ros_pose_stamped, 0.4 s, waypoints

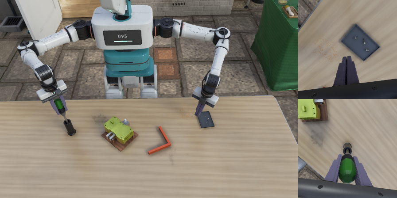R 477 -316 206, 0 1 -100, 60 -80 -1, 32. L 407 412 65, 1 -16 -99, 55 82 -13, 2. Base. Camera 1278 155 1173, -67 -2 -75, 1 100 -3
right_pose: {position: {x: 0.4768, y: -0.3165, z: 0.2057}, orientation: {x: -0.949, y: -0.315, z: 0.000, w: 0.004}}
right_gripper: {position: 0.0322}
left_pose: {position: {x: 0.4068, y: 0.4116, z: 0.0650}, orientation: {x: 0.288, y: 0.954, z: -0.076, w: 0.028}}
left_gripper: {position: 0.0018}
base: {forward: 0.0000, left: 0.0000, turn_left: 0.000}

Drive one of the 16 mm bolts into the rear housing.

right_pose: {position: {x: 0.4671, y: -0.2600, z: 0.2525}, orientation: {x: -0.949, y: -0.314, z: 0.001, w: 0.003}}
right_gripper: {position: 0.0002}
left_pose: {position: {x: 0.4107, y: 0.3115, z: 0.0766}, orientation: {x: 0.406, y: 0.874, z: -0.239, w: 0.122}}
base: {forward: 0.0002, left: 0.0001, turn_left: 0.000}
